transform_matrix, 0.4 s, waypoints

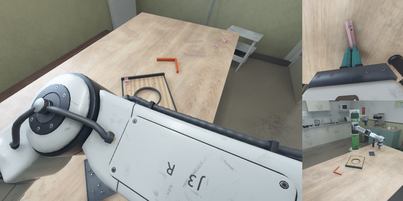R 505 471 21, 0 -1 -100, -49 -87 1, 6. Base. Head -25 52. Camera 510 163 548, 56 -26 -79, -42 -91 0
matrix: 0.872 -0.489 -0.004 0.505 -0.489 -0.872 -0.008 0.471 0.000 0.009 -1.000 0.021; gripper: 0.006
base: 0.000 0.000 0.000
head: -0.438 0.907

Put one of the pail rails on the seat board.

matrix: 0.884 -0.467 -0.004 0.509 -0.467 -0.884 -0.007 0.468 0.000 0.008 -1.000 0.069
